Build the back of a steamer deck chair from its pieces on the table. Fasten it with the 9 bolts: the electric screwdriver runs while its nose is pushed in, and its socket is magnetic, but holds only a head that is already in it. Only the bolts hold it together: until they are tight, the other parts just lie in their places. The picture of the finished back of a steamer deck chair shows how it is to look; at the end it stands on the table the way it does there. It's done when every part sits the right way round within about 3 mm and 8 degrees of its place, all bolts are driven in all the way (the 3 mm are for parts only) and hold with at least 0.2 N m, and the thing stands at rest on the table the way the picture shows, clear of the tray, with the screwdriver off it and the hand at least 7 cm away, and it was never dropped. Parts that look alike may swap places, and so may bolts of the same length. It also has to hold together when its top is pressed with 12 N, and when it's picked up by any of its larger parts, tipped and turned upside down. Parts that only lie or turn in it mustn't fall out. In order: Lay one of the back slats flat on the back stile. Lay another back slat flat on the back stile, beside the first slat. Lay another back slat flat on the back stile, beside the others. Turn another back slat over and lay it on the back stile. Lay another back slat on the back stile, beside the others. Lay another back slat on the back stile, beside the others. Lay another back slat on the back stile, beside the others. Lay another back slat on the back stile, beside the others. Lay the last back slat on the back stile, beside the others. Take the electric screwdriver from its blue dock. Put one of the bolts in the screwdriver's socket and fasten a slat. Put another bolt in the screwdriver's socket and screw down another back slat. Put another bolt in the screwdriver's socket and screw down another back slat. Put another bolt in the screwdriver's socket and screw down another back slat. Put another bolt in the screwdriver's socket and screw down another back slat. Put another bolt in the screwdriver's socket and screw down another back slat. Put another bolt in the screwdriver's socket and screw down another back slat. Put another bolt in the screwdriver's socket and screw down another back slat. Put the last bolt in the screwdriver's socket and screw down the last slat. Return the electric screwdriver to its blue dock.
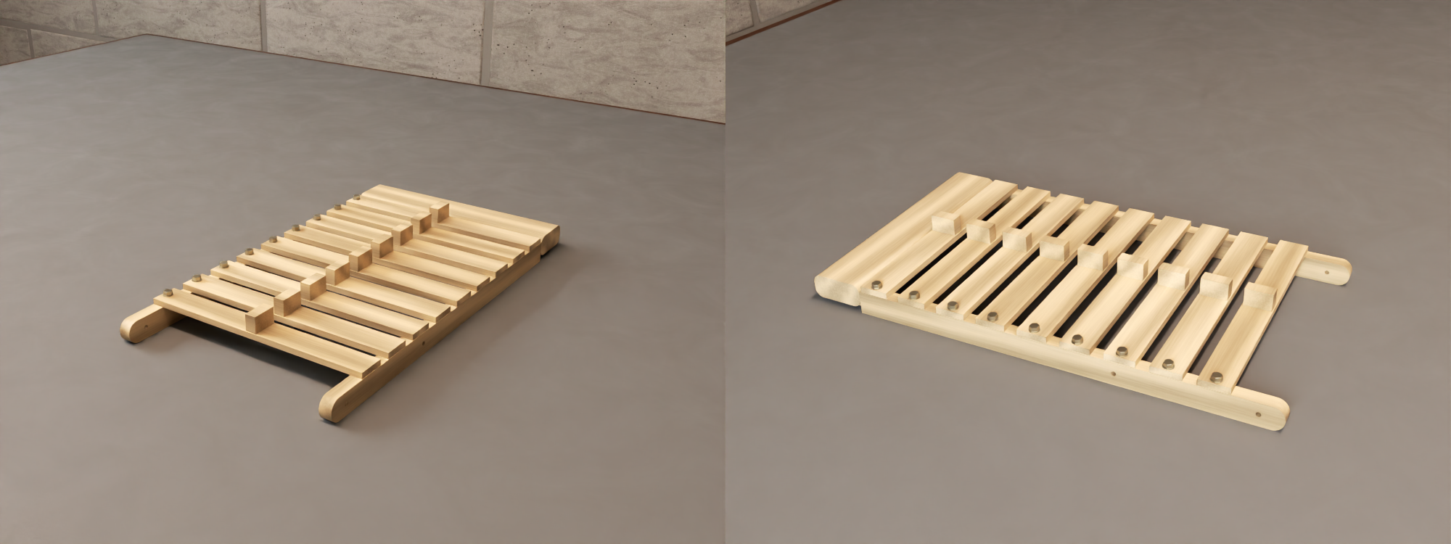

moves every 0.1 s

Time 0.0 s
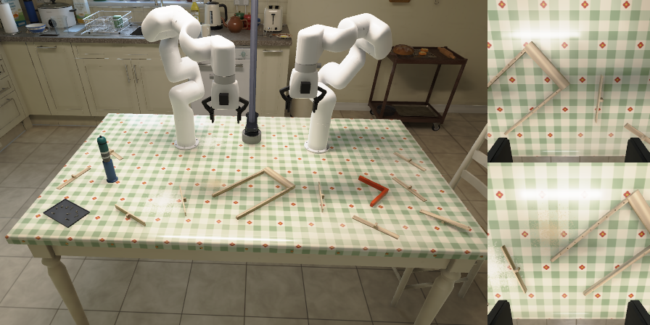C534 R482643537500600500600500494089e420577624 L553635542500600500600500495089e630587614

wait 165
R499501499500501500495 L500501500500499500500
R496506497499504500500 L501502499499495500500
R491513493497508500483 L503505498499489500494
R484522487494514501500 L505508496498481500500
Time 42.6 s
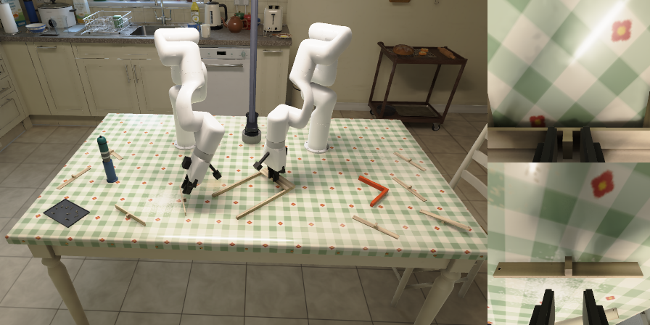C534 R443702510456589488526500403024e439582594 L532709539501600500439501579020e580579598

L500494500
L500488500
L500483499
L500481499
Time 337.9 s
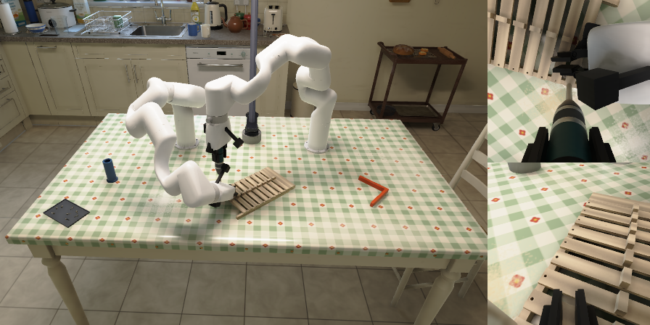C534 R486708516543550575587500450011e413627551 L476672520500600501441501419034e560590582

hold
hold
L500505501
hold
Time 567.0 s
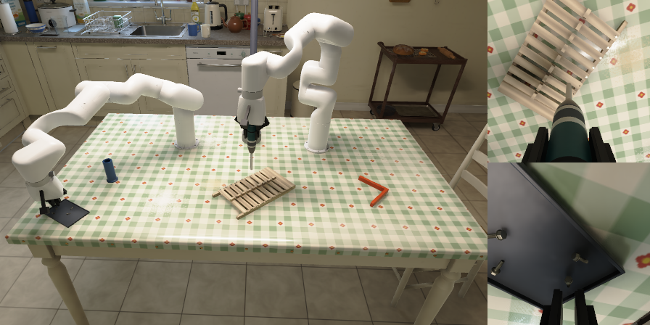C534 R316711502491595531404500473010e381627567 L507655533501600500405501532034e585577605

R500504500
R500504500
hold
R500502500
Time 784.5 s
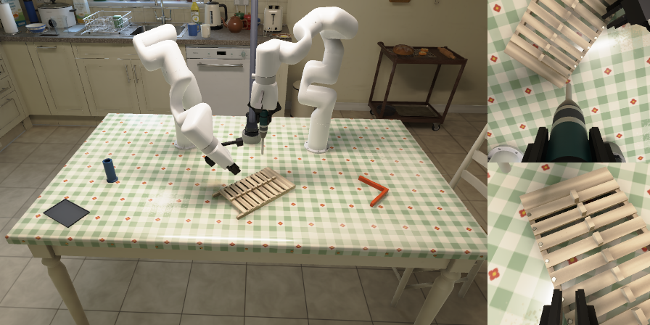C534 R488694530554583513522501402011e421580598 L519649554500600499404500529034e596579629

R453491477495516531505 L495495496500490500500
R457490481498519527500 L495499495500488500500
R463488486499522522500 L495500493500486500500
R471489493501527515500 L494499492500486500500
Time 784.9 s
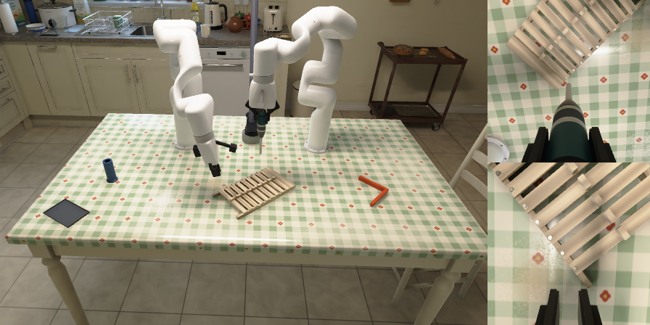C534 R470690522520598500494501400016e437578611 L517648551500600499401500512034e594578626

R477487497501531510505 L493500492500486500500
R481487501502534506500e532506525 L493501492500485500500
R484486503502535504503 L493500493500485500500
R485487503502535503500 L493499493500486500500
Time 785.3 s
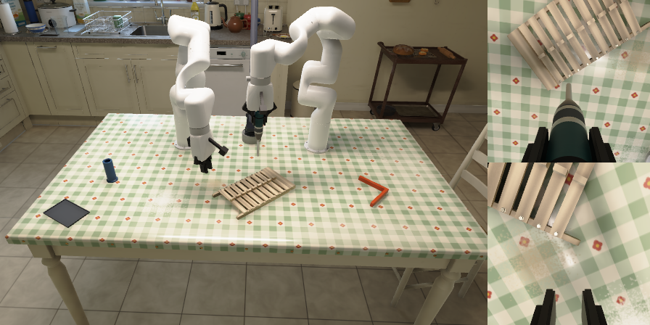C534 R461685522508600496447501415025e450580621 L514649548500600500400500490034e591577622

R486487503502535503504 L494500492500486500500
R485487504502536502500 L494501493500486500500
R485486504503535502504e522511511 L493500494500486500500
R484486504503535502500 L493499492499485500500
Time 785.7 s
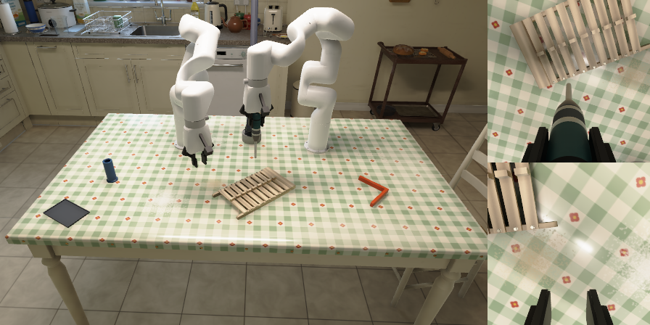C534 R455679524502600496411500454034e459584627 L511649545501600500405501469034e589577618

R485487503503534501503 L495499492499486500500
R485487503503535500500e516509500 L494501494500486500500
R486487503504535500504 L494500493500485501500
R486488503504534500500 L495501493500486500500
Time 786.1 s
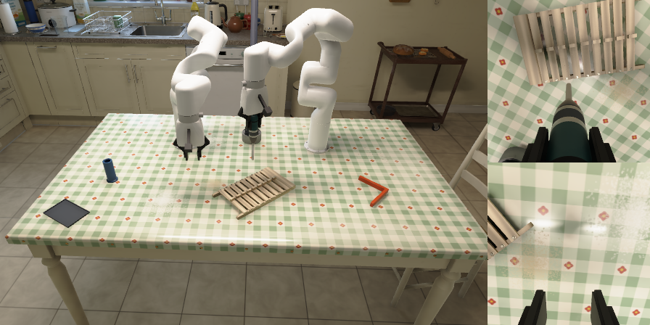C534 R449674526501600500400501503042e466588628 L509650542501600500414500449034e587577615

R484486503504536500504e514508495 L494500493500486500500
R484486504504536499500 L493500494500486500500
R485485504503535498503 L494500493500485500500
R484487504503534498500e510506493 L493500493500486500500
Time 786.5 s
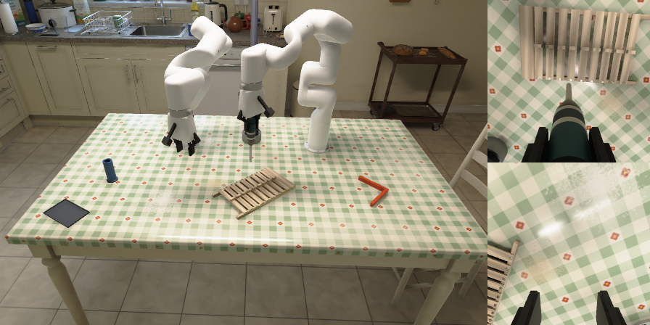C534 R442668528503600504416501553050e471591626 L506650539501600499427500432034e585577610

R485487503503535498504 L494500493500486500500
R486487503503535498500 L494500494500486500500
R485486503502535498504 L494499494500486501500
R486487503502534497500e509507492 L494500494500486500500
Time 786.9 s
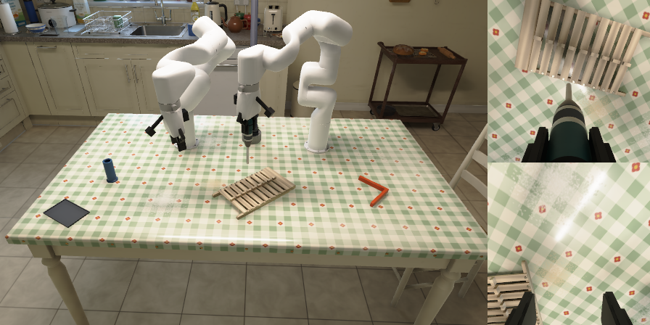C534 R436662529508600504453500588059e475593623 L503651537501600500442500418034e584577606

R487487503502534495500 L494499492500485500500
R492491502502529491500 L494499493500486500500
R496495502502523486503 L494500493500486500500
R503502502502513478500e479483488 L494499493500486500500
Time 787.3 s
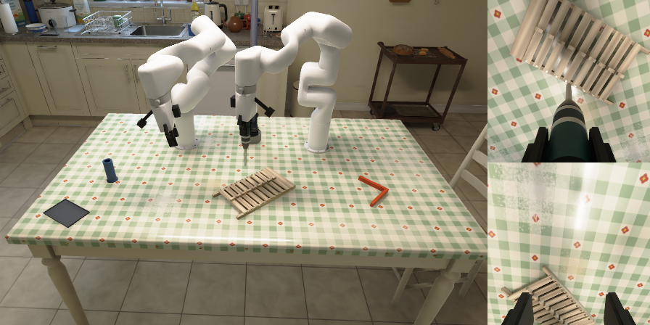C534 R433658530522598501495501600062e475593620 L501651534501600500461500408034e582578602

R508506501501507471500 L494500493500486500500
R513509501501503466500 L494500493499485500500
R515509501500500465500e445473482 L494501494500486500500
R515510501500500464500 L493501493500487500500
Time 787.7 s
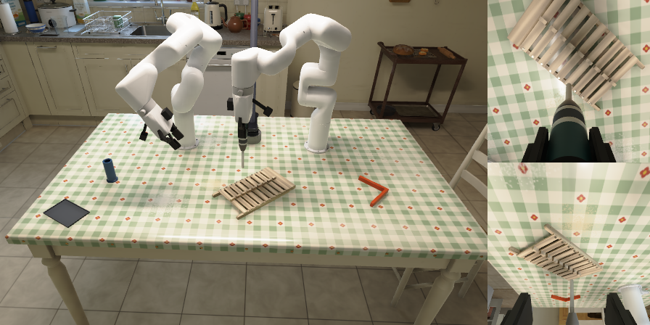C534 R437661530563577499502500600062e457583614 L498651531501600500482500402034e581579597

R515510500500500464500 L491502493500487500500
R515510500500500464500 L486504495500490500500
R516510501500500467500 L482506497500493500500
R517511502500500473500 L478510499
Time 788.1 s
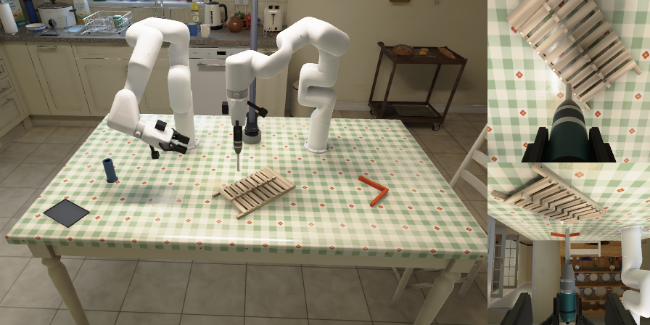C534 R444665530593536498502500600062e420578608 L493653529501600500497500400034e578581591

R519511501500500481500 L474510501
R520511500500500490500e465512493 L473511502
R519511499500501496500 L472512502
R514508499500501499500 L474512501
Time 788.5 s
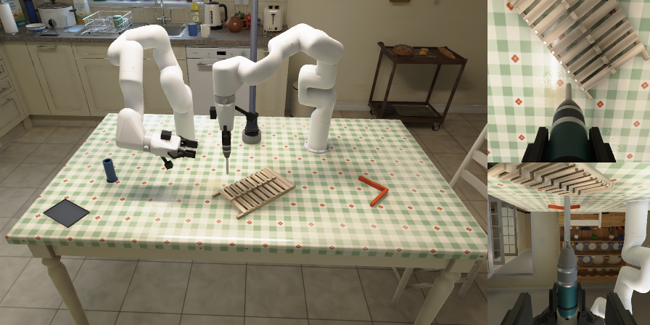C534 R452670530598518499501500600062e402583605 L481658529501600500498500400034e572585584

R508506501 L474511500
R503503500 L476510500
L479509500
L484506500
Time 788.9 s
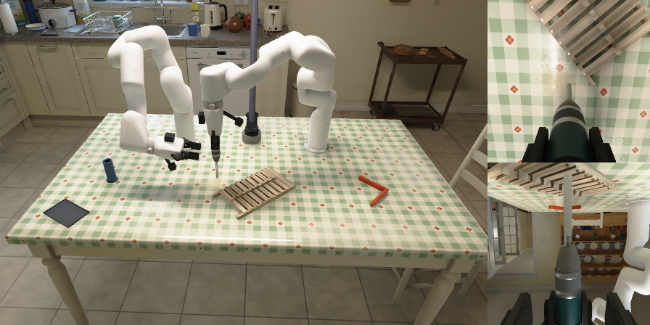C534 R454672530598517498502500600062e401583604 L471663530501600500498500400034e565590578

L491502500
L496500500
L498499501
hold
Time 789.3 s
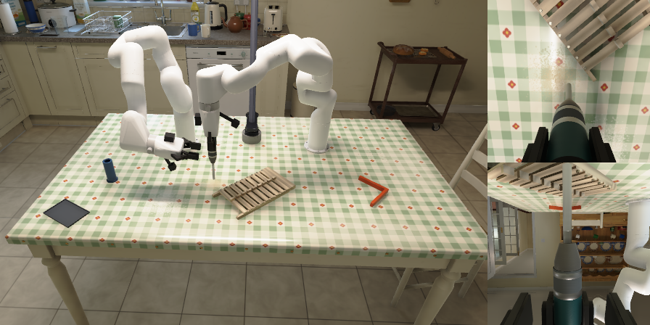C534 R454672530598517498502500600062e401583604 L469664530501600500498500400034e563592577

hold
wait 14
R504500500
R510501500
R517502500
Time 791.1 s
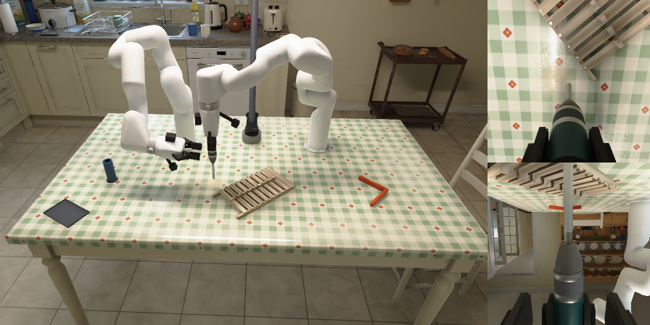C534 R456672530598517498502500600062e402583604 L469664530501600500498500400034e564591577

R522504500
R524504500500500500494
R524504500
R520503500500500500486
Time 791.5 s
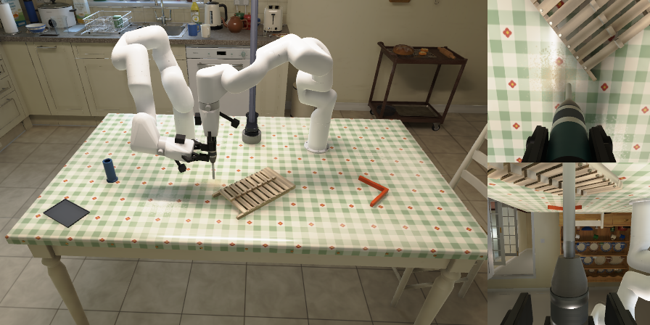C534 R465673529598517498502500600060e403583602 L469664530501600500498500400034e563591577

R518503501
R512502499499501500493
R507501500
R504501500500500501460
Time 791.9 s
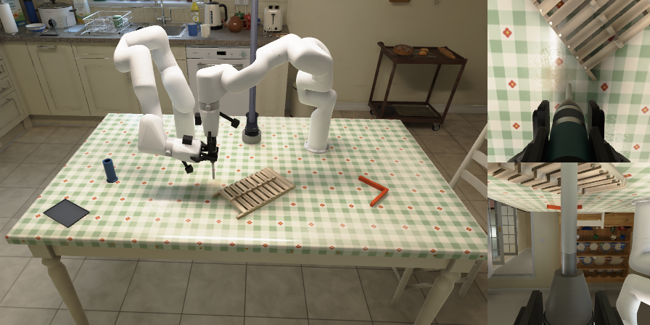C534 R471674530599517498502501600044e403583600 L469664530501600500498500400034e564591577

R501501500500500501460
R500500500500500500461
L500500500
hold
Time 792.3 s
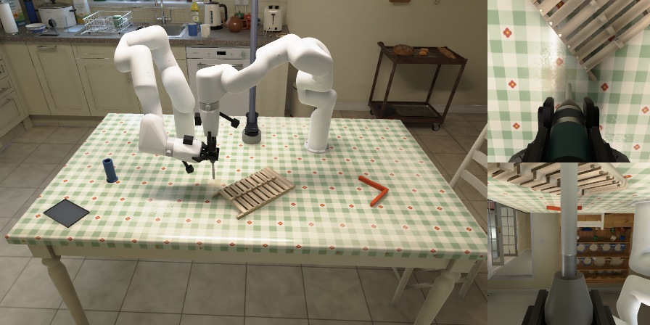C534 R472675530598518498502500600034e404583600 L469664530501600500498500400034e563592577

hold
hold
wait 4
L500500500500499500526
hold
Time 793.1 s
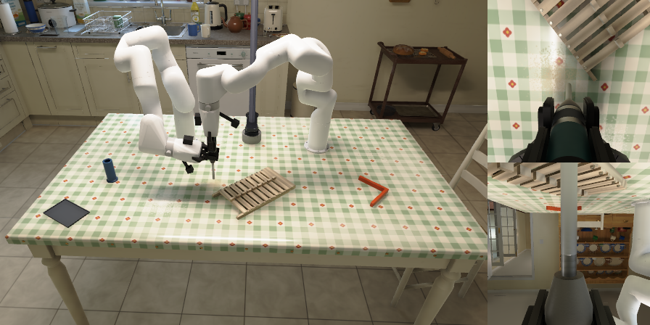C534 R471675530598518499501500600034e404583600 L469664530501600500498500400035e563592577

hold
hold
hold
hold
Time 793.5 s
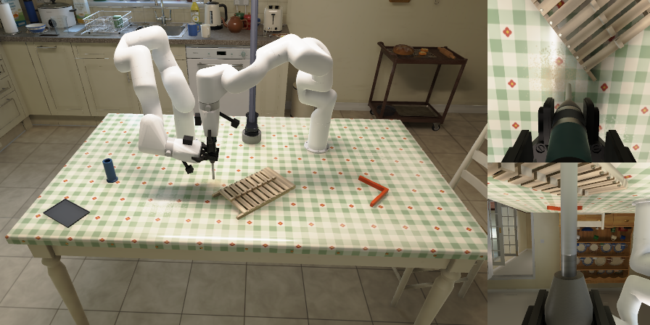C534 R471675530598517498502500600034e403583600 L469664530501600500499500400060e563592577

L500498500
L500492500
L500483500
L500472500
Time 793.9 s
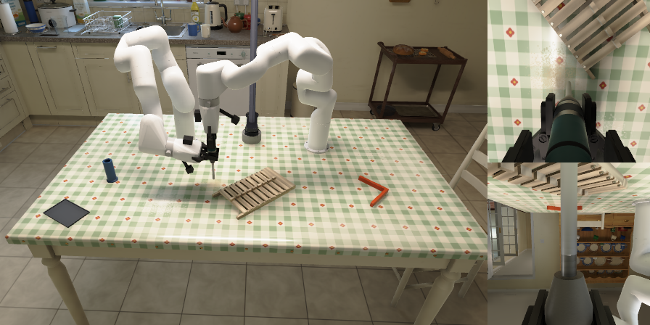C534 R471675530598517498502500600034e404583600 L469659530501600500499500400060e564591578

L500463500
L500458500
L500462500
L500479500
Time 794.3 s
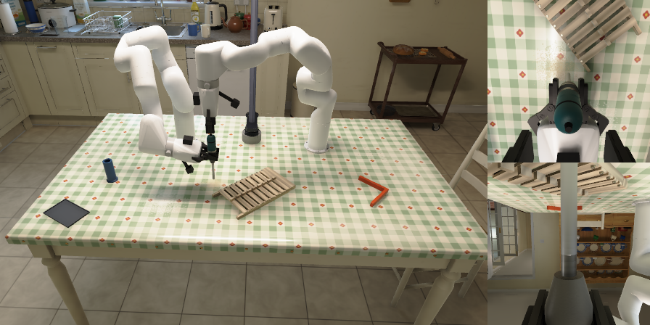C534 R471675530598517498502500600034e404583600 L468643530500600499499499400060e563591579

hold
hold
hold
Le496497509
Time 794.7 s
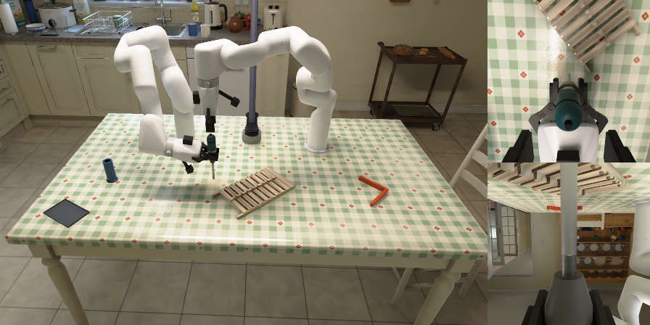C534 R471675530598517498502500600034e404583600 L469643530501600500499500400060e562591579

L501500500
L506497501
L515498499
L526497499
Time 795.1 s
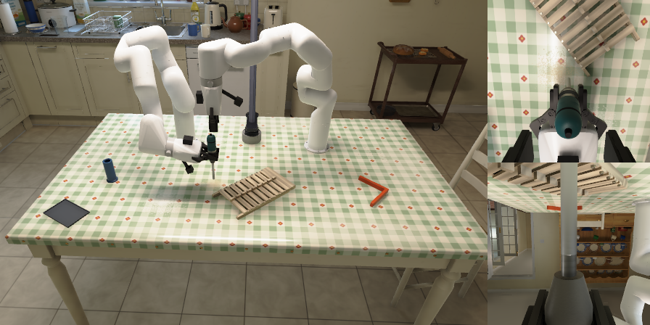C534 R471675530598517498502500600034e403584600 L473643530501600500499500400060e563589582

L537495499
R500500501 L547494497500500501500
L551495498
R499499500 L554494497
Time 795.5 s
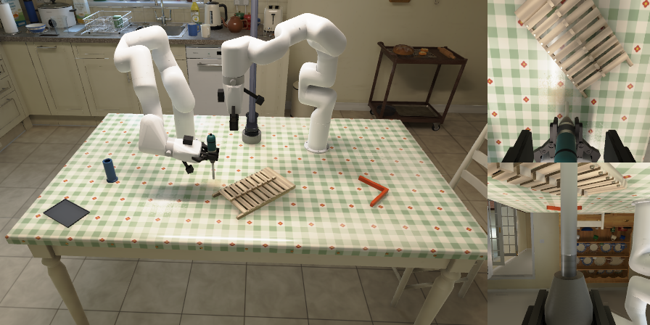C534 R471675530598517498502500600034e403583600 L493640528500600500499500400060e576581592

R497497498500501500500 L552493498
R491493493500503500500 L549494498500500500500
R486489488500504500500 L544494498
R478483481500506500500 L531495500
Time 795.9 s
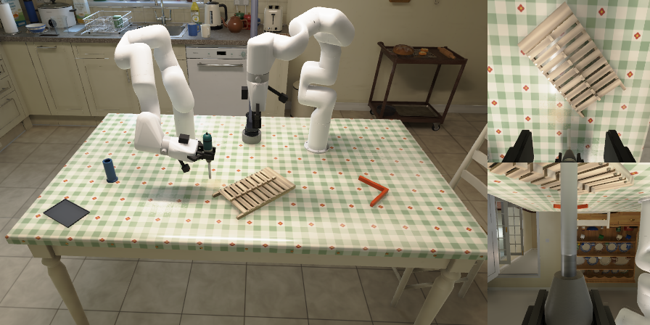C534 R467671526598517494506500600034e405582602 L512638527500600499498499400060e585577604

R473479476500508500500 L521496501
R470478473500509500500 L510498500
R469479475500508500500
R466479475500508500500
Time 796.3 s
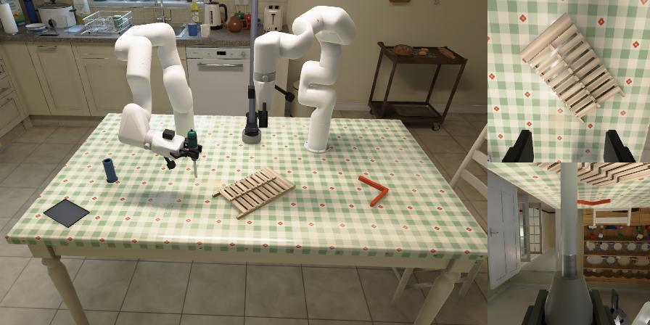C534 R453662516597518481519500598034e410580605 L516637527500600500499500400060e587577608

R466480477500508499500
R464483480500508500500 L500500501
R461485482500508500500
R458490484500508500500 L500500500
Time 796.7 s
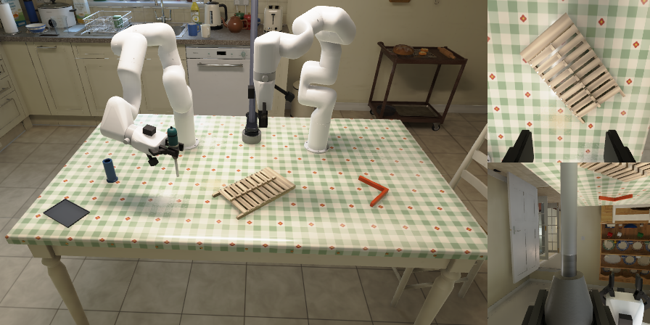C534 R437655507594518470531500595034e409580606 L516637528500600500498500400060e587577608

R457495487500508499500e480506503
R456498489500508500500
R455498490500508500500
R456498492499507500500
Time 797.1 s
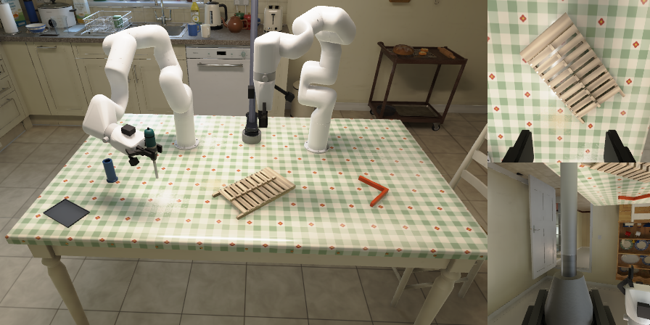C534 R418655503590517460541500591034e401583608 L516637527500600500498500400060e587577607

R455499495500508500500
R455499500500508500500
R457499505500508500500
R458498513500508500500
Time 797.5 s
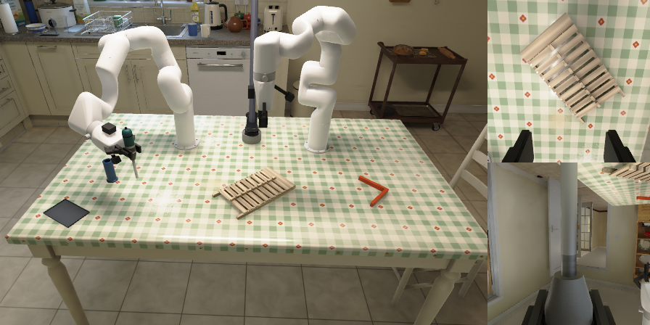C534 R399654505584517449552500586034e396584609 L516637527500600500498500400060e587577607

R460498521500508500500e501498513
R461498526500508500500
R462499527500508500500
R463498528500508500500
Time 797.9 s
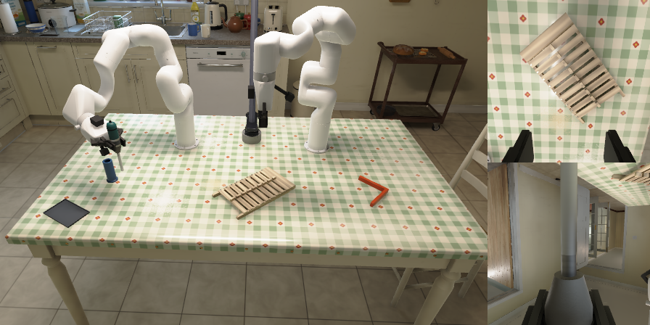C534 R383654516577518439562500578034e398583614 L516637527500600500499500400060e587577607

R464498529500508500500
R466498530500509500500
R468498531500510500500
R470498533500510499500
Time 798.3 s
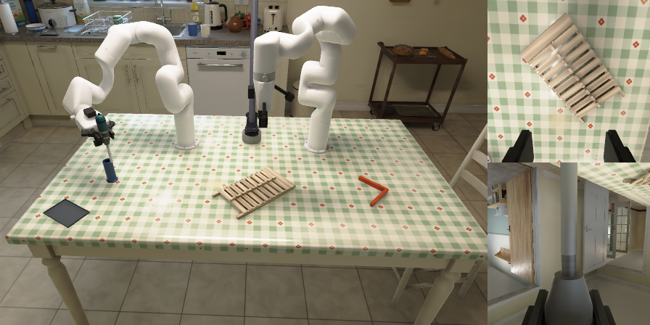C534 R369653529568518428573500569034e401582618 L516637527500600500498500400060e587577607

R473498533500509500500
R476502531500509500500
R479506525500508500500
R488511515500504500500
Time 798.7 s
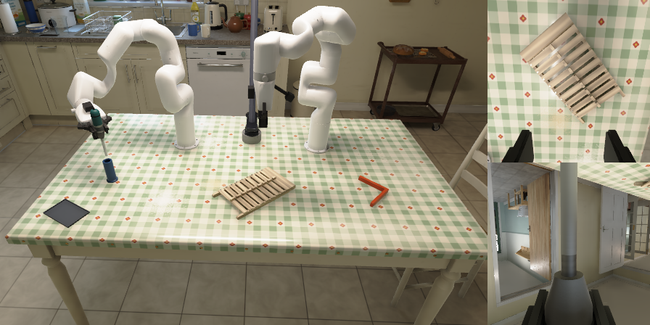C534 R360655541559518421580500559034e403581621 L516637527500600500499500400060e587577607

R491514510500503500500
R497513505
R499508502
R501504500
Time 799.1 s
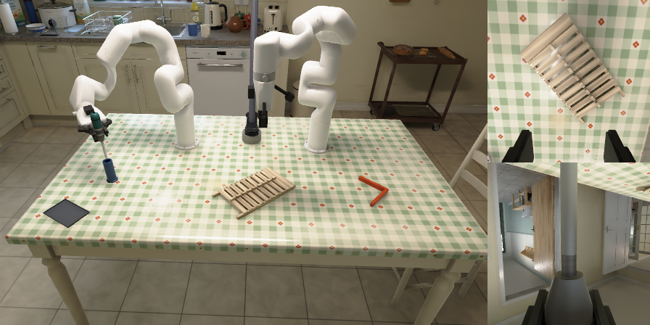C534 R358659543557517420581500558034e400582622 L516637527500600500498500400060e587577607

hold
hold
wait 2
R500503499
R500509499
